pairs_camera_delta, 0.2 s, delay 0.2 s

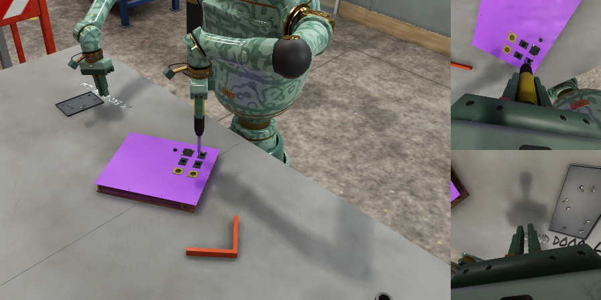R -432 -205 1659, 15 87 46, -89 -9 45, 9. L -76 -115 1356, -3 78 62, -2 -63 78, 30. Base. Camera 972, 4 -78 -63

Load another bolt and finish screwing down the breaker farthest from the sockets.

R: position x=-41 y=-35 z=+54 rotation rx=+10.8 ry=+6.4 rz=+15.0 grip=+1 | L: position x=+1 y=+0 z=+0 rotation rx=-0.1 ry=+0.0 rz=+0.0 grip=-10 | base forward=+0 left=+0 turn_left=+0.0
